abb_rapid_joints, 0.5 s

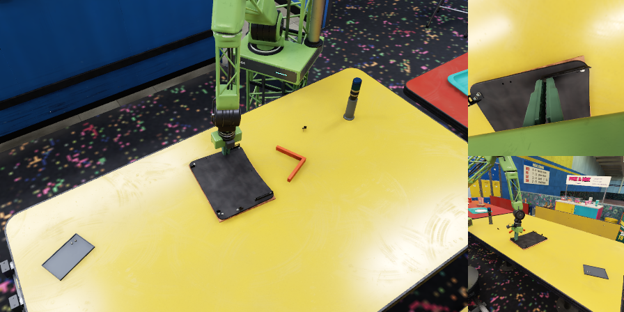R joints -13 45 125 -20 17 159, 665 114 779, -9 -13 -99, -80 59 0, 5. Torso joints 630. Base. Camera 1611 707 1971, -58 -34 -73, -48 88 -3
MoveAbsJ [-13.0,45.2,125.4,-20.3,17.1,159.3], vmax, fine, tool0;
g_MoveTo 5.1;
Set_torso [630.1];
Set_base [0.0,0.0,0.0];

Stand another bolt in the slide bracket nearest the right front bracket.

MoveAbsJ [-13.1,45.2,125.4,-20.4,17.0,159.4], vmax, fine, tool0;
g_MoveTo 0.0;
Set_base [-0.2,0.0,0.0];
